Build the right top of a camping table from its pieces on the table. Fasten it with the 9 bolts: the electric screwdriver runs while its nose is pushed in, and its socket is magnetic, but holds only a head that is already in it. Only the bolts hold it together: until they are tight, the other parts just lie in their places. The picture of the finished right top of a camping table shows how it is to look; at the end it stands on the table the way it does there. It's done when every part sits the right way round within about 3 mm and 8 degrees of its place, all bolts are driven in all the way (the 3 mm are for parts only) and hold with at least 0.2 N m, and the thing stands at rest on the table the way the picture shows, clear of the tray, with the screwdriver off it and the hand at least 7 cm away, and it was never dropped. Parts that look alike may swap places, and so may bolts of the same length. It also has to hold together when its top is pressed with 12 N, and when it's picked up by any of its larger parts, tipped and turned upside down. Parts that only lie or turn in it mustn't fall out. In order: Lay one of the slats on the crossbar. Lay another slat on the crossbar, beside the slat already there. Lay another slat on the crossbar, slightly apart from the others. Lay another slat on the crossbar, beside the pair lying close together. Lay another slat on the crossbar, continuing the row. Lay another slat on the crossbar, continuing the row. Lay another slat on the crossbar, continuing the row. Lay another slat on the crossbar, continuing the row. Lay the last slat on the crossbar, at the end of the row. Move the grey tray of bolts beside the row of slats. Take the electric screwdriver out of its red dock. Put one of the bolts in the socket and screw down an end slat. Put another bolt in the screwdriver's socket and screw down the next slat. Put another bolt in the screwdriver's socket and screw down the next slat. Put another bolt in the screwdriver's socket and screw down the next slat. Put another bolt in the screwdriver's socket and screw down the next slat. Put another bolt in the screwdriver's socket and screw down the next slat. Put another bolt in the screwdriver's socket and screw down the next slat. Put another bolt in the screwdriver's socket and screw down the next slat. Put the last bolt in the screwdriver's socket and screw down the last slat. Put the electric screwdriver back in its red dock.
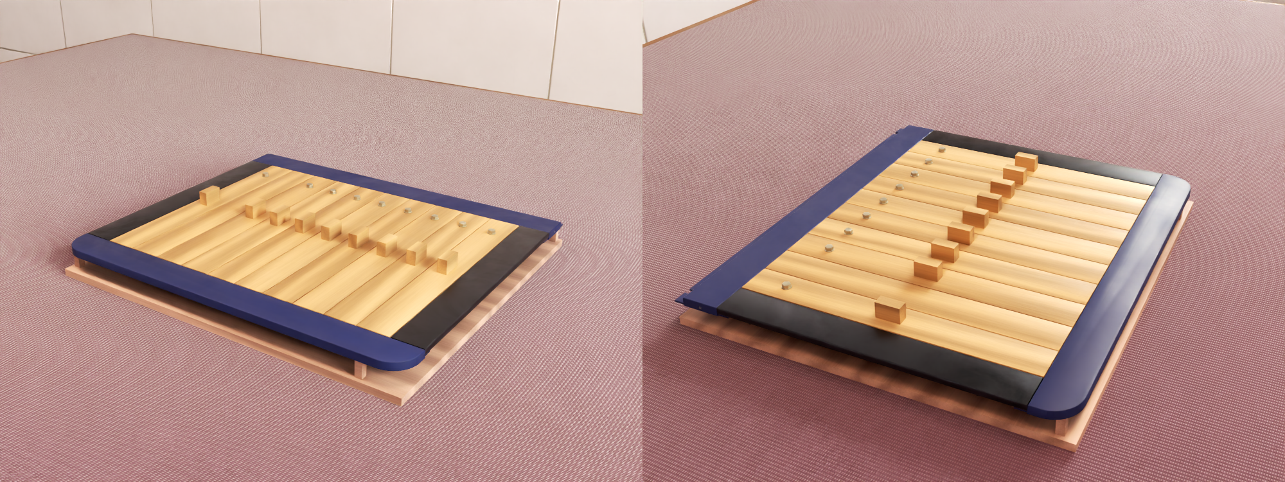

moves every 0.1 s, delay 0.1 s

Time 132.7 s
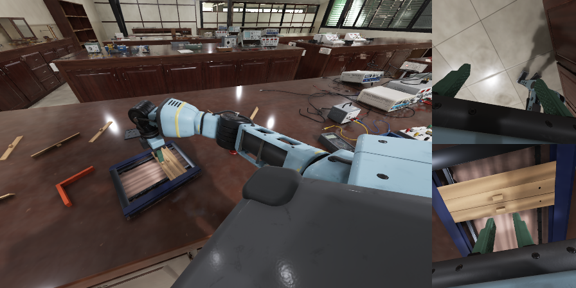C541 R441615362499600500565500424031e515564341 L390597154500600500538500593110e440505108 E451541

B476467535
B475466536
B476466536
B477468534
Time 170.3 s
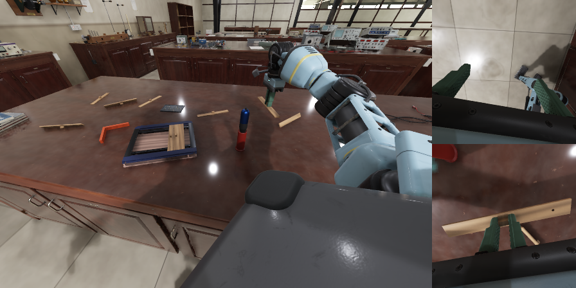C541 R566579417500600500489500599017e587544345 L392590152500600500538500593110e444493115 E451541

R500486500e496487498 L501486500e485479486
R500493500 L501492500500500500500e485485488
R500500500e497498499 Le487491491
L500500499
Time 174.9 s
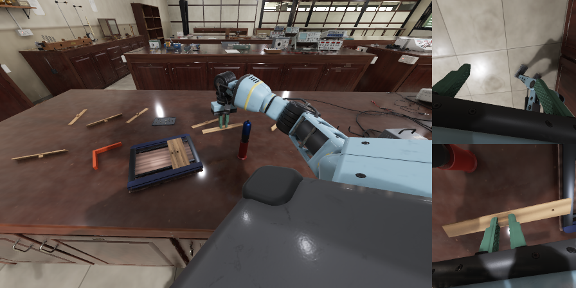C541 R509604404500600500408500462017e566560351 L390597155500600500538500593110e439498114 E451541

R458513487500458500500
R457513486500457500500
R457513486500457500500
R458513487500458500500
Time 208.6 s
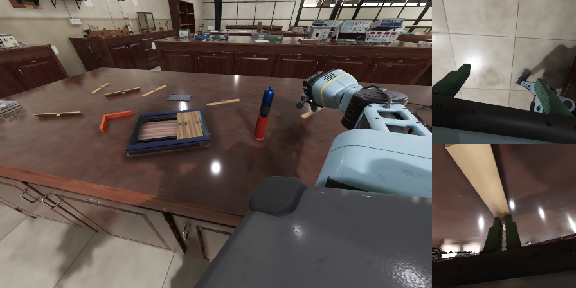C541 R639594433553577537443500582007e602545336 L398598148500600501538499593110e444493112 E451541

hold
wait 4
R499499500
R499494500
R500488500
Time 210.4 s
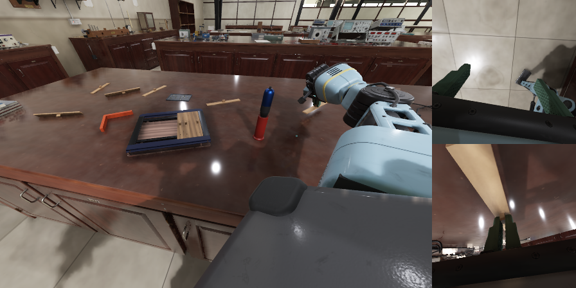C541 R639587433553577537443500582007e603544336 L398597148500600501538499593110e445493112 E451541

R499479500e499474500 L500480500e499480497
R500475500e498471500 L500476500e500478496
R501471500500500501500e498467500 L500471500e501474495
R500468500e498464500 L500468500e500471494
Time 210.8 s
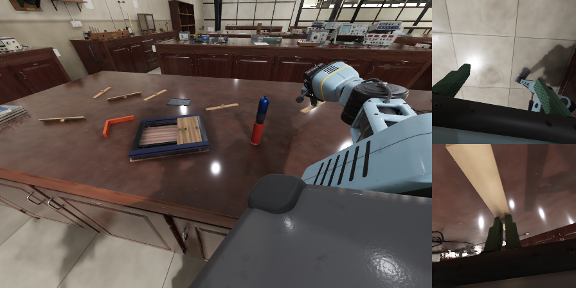C541 R637587435553577537443499582007e600543338 L395597150500600501538499593110e443495113 E451541

R500466500e497462500 L500466500500500501500e499469493
R501466499e497461501 L500467500e496468491
R501468499e497462501 L500468500e493469489
R500470500e496464501 L500470500e491470487
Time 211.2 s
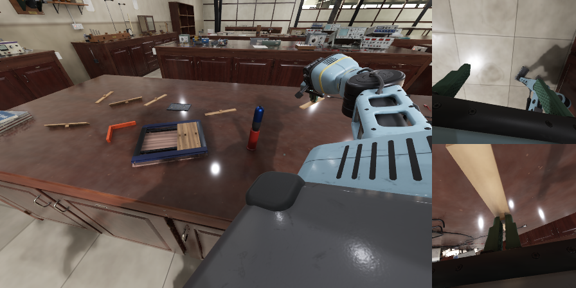C541 R635582437552577537443499582007e597537340 L393592152499600500538500593110e444494114 E451541

R500475500e496469502 L500475499e489472486
R500481500e497474502 L501480499e487475486
R500487500499500499500e497480502 L501486500e486480487
Re497487502 L501494500500500500500e486487489
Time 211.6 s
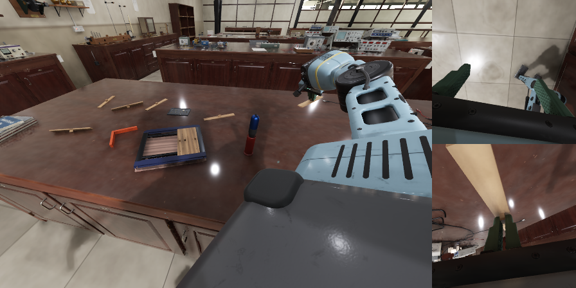C541 R633582438552577537443499582007e592534342 L391592153499600500538500593110e443495115 E451541

Le488493492
Re500498501
hold
hold
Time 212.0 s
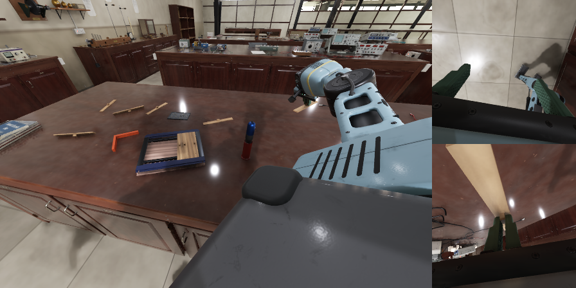C541 R631589440553577536443500582007e590537344 L390599155500600500538500593110e438499114 E451541

hold
B502501501
B511505503
B523512507
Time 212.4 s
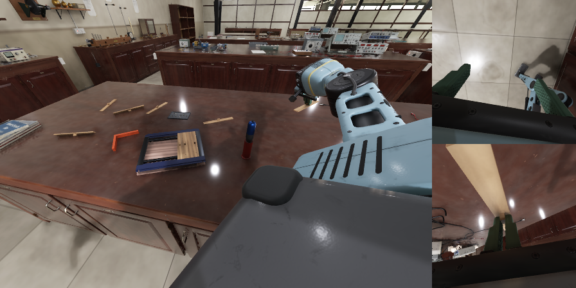C541 R631588440552577537443500582007e590537344 L390598155499600500538500593110e438499114 E451541

R497499501 L497501501500500499500 B536519511
B545524514
B550526516
L499500500 B550527516
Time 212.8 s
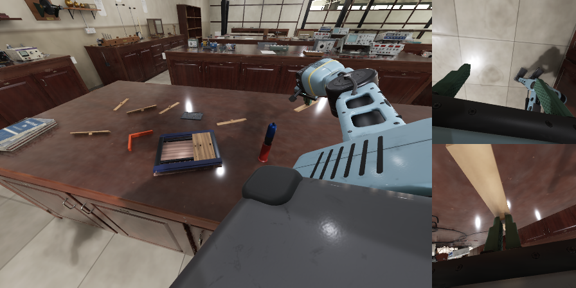C541 R631588440553577537443500582007e594537342 L390599155500600500538500593110e440499113 E451541

B547525515
B540521513
B528515509
B515508505
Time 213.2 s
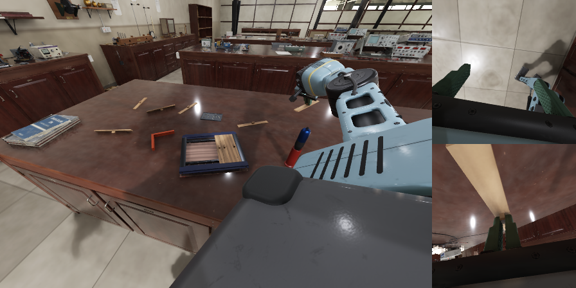C541 R632588440553576537443500582007e594537343 L390599155500600500538499593110e440499113 E451541

B507503502
B512505504
B525510508
B539516512
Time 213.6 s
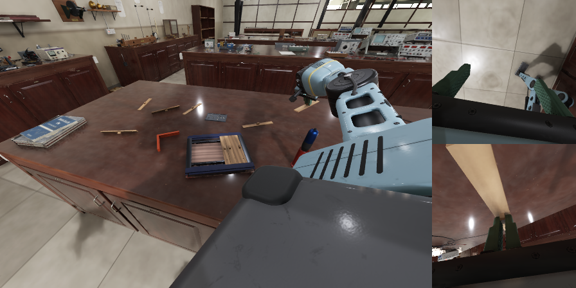C541 R631589440552577537443499582007e590537344 L389598155499600501538500593110e437499114 E451541

B550521515
B554523516
B553523516
B548521514
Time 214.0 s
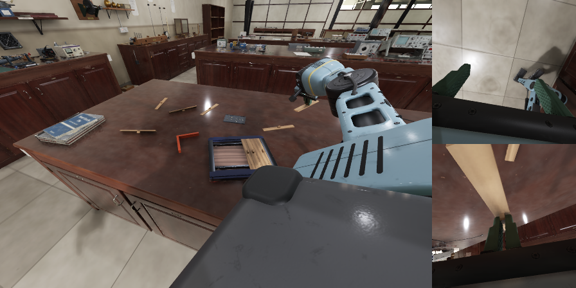C541 R631588440553577537443500582007e594537342 L390599155500600500538500593110e440499113 E451541

B539517511
B527512508
B513505504
hold
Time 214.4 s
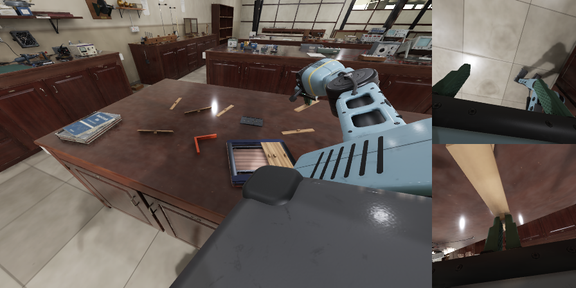C541 R632588439553576536443500582007e592537343 L390599155501600500538500593110e439499113 E451541

hold
hold
hold
hold
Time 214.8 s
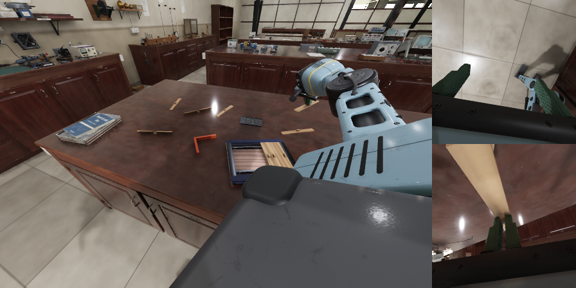C541 R631588440553577537443500582007e590537344 L390598155500600500538500593110e438499114 E451541

hold
hold
hold
hold
hold
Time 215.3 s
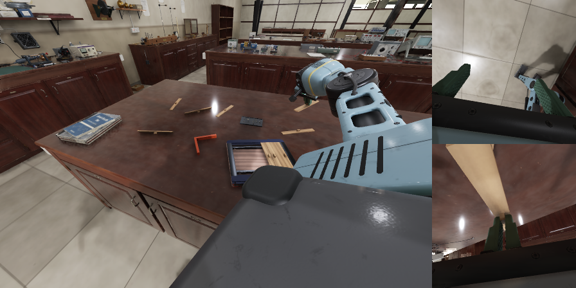C541 R631588440553577537443500582007e590537344 L390598155500600500538500593110e438499114 E451541

hold
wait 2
R500500499500499500500
R498500496499496501500
R495501494499492501500
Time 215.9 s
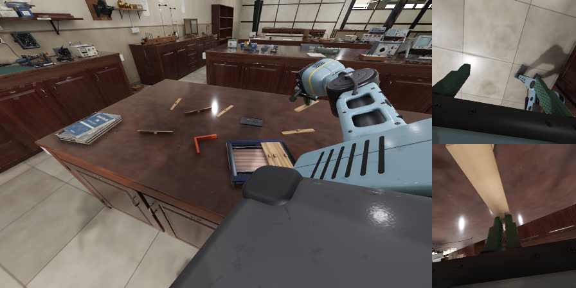C541 R631588440553577537442500582007e591537343 L390598155500600500538500593110e438499114 E451541

R493502494499490501500e529517484
R490502495499489501500e527533484
R487501494499488502500e522544485
R486499494499487502500
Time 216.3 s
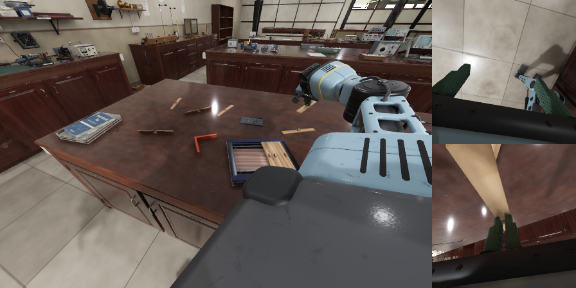C541 R629588437546578541432501574007e602543337 L390598155500600501538499593110e438498114 E451541

R492501491499487500500
R493500491499488501500
R493501491499488501500
R486502488497482501500
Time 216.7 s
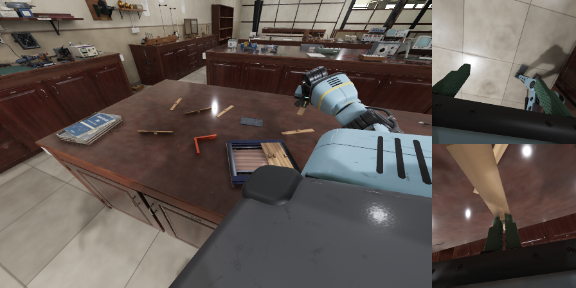C541 R623589434536580548419500559007e607560332 L390599155500600500538500593110e437499114 E451541

R476502480495470502500
R469502472494461502500
R467503468494458502500
R467503469494458501500
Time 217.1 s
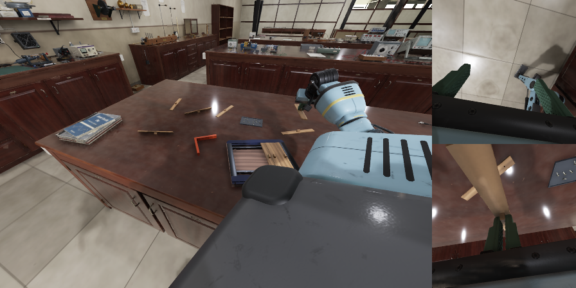C541 R614590426512584553402501521007e610571324 L390599155500600500538500593110e437499114 E451541

R468502470493459500500
R469502469493460498500
R469503467494458498500
R469503465494457497500e501502499
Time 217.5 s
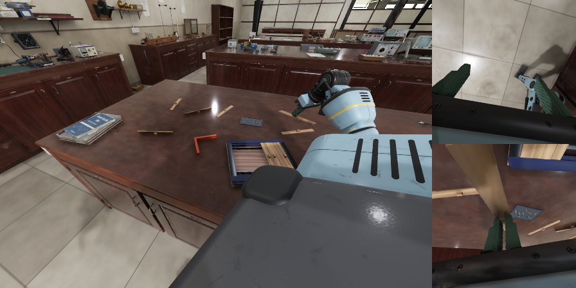C541 R600591412483588544408501461007e613576319 L390599155500600500538500593110e437499114 E451541

R469502465494457496500
R470502465495457495500e506489499
R471502465496457494500e512479497
R472502465497456494500e512476498
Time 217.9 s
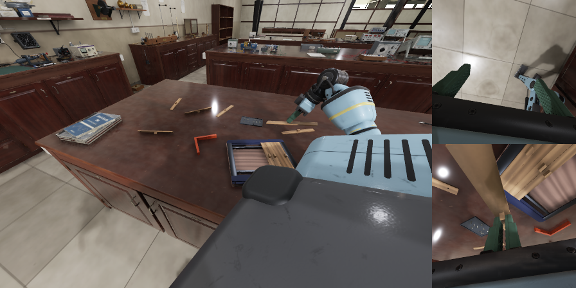C541 R587592397468592520449501414007e615575317 L390599155500600500538500593110e438499114 E451541

R473503465497457494500e508480500
R473503466499457494500e505482502
R474503466500457494500e503484502
R474502466501457494500
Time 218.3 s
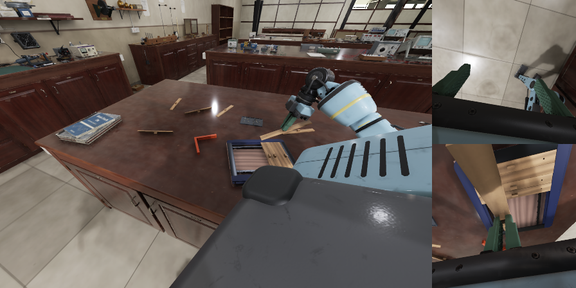C541 R575592382472596498512501401007e619566316 L390598155500600500538500593110e438498114 E451541

R475502468502458494500
R475502469502459495500
R476502471503460496500
R477502472504460497500
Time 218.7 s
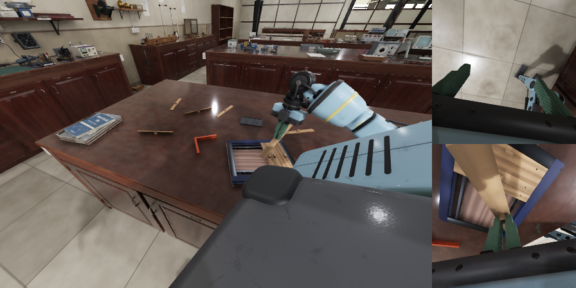C541 R564594368486598487569500428007e618563318 L390599155500600500538500593110e437499114 E451541

R476502471505459497500
R474502470506458498500
R474502471506458499500
R475502472506459500500
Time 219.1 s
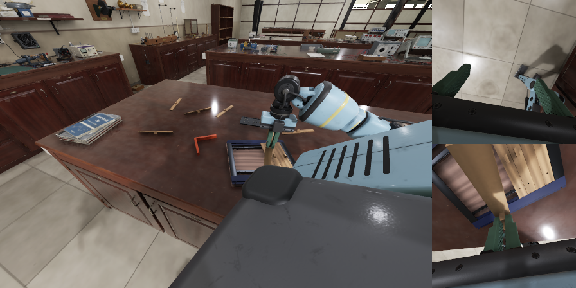C541 R554595356498600490598500482007e617561321 L390599155500600500538500593110e437499114 E451541

R476503474505461501500e496491507
R479504478504468502500
R486506486502480501500
R493505493501489501500
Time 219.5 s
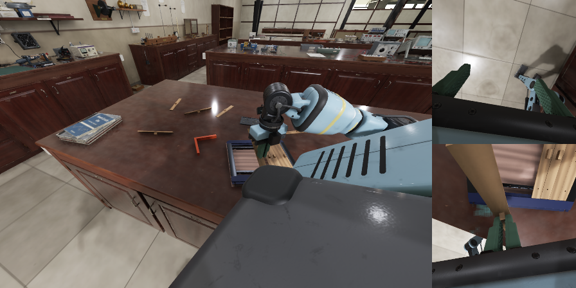C541 R543597345501600499593500538007e615558324 L390599155500600500538500593110e437499114 E451541

R498502498
hold
hold
hold
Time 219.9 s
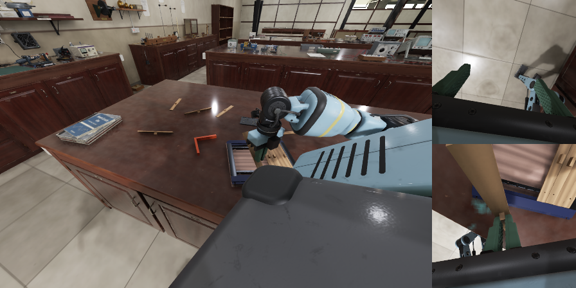C541 R541598343500600500588500547007e614558324 L390599155500600500538500593110e437499114 E451541

hold
Re501494500
Re502490500
Re502489500
hold
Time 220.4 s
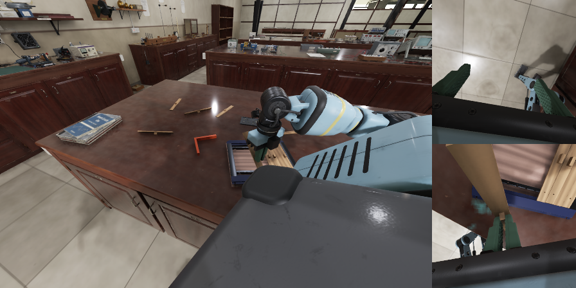C541 R541598343500600500589500547007e615555324 L390599155500600500538500593110e437499114 E451541

Re501490500
Le501501500
Re501489500
Le502502501
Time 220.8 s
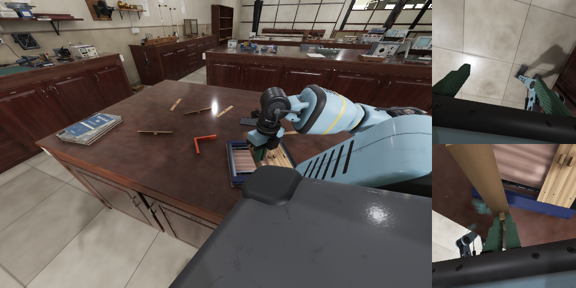C541 R541598343500600499589500547007e615552324 L390599155500600500538500593110e437499114 E451541

Re501487500
Le502503501
Re501485500
Le502503501
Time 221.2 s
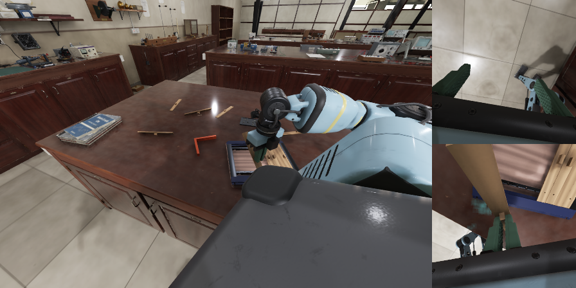C541 R541598343500600499589500546007e616549324 L390599155500600500538500593110e437498114 E451541

Re500485500
Le502504501
Re500492500
Le502503501
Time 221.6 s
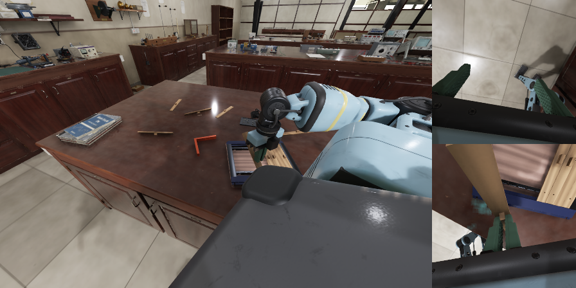C541 R542598343501600499589500546007e616545324 L390600155500600500538500593110e437498114 E451541

Re500495500
Le502503501
Re500495500
R500497499
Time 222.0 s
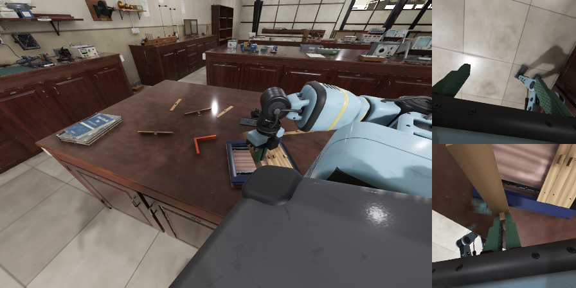C541 R542598343500600499589500546007e616545324 L390599155500600500538500593110e437498114 E451541

R499489500
R500482500e498507502
R500470500
R501468500
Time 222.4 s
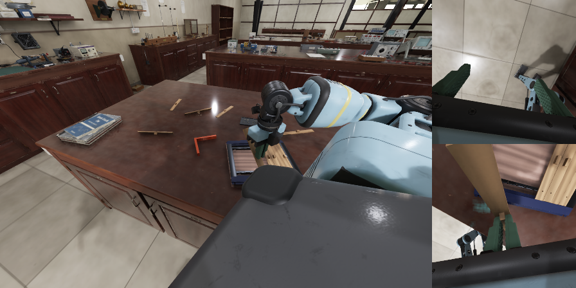C541 R541592343500600500589500546007e616545324 L390600155500600500538500593110e437499114 E451541

R500475500
R500486500
hold
hold
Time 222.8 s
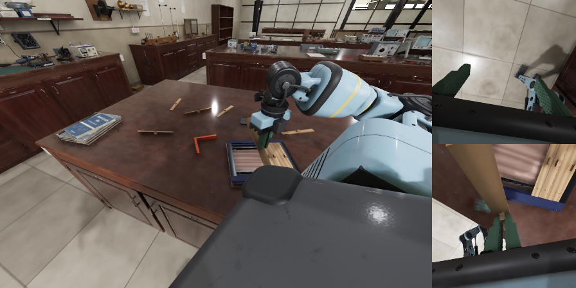C541 R542582343500600500589500547007e614546326 L390599155500600500538500593110e437499114 E451541

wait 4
R499500500
hold
R498501500500499500500
R498502500
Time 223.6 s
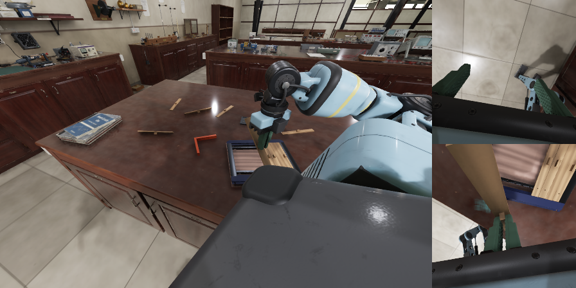C541 R541582343500600500589500547007e614546326 L390599155500600500538500593110e437499114 E451541

R497503500500499500500
R496503500e497504503
R496503500500499500500
R496503500500498500500
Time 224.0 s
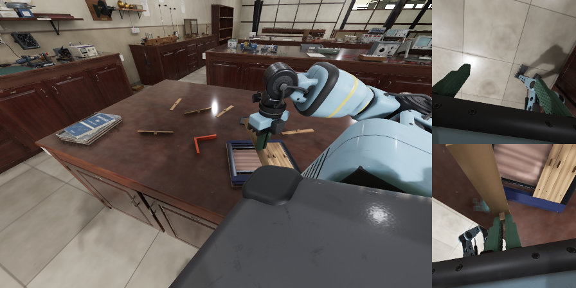C541 R540583343500600500588500548007e613545327 L390599155500600500538500593110e438499114 E451541

R494503500
R493505500500498500500e495504505
R493505500 Le497498499
R493504500500498500500e494503505
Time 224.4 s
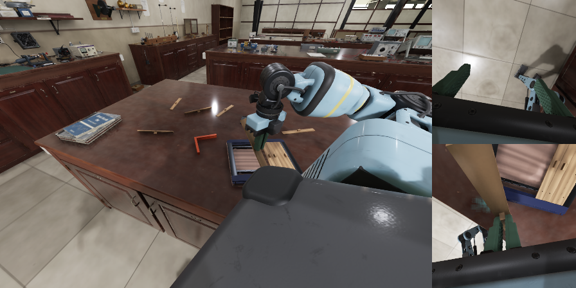C541 R538583343500600500587500550007e612545329 L390597154500600500538500593110e439498114 E451541

R492504500500498500500 Le497497499
R493506499500497500500e493507506
R492504500 Le498497499
R493506500500497500500e493505506
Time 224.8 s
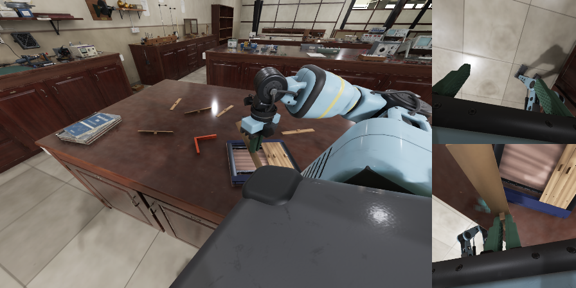C541 R534586343500600500585500553007e609545331 L390598154500600500538500593110e438498114 E451541

R491503501500497500500 Le498497499
R492506500500497500500e493503506
R491504501 Le497496499
R493506500500498500500e494502505
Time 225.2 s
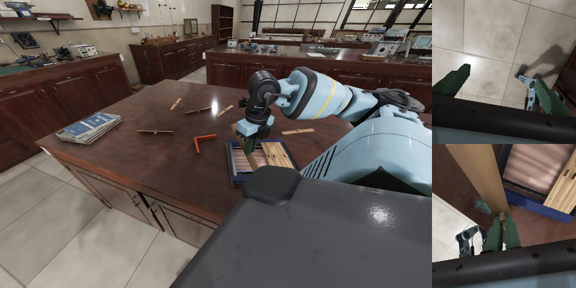C541 R531588343500600500582500557007e606545334 L390598154500600500538500593110e439498114 E451541

R493503502500497500500 Le498497499
R495506501499497500500
R494503503500498501500
R495505503500498500500
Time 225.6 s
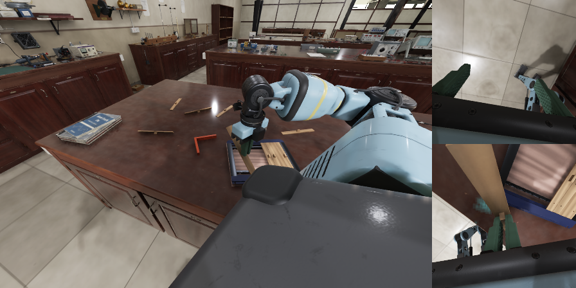C541 R528591344500600500580500560007e604545336 L390599155500600501538500593110e437499114 E451541

R496503503e496495503
R497503504500499500500
R498504505500499500500e499491501
R500504505500499500500 Le503503501
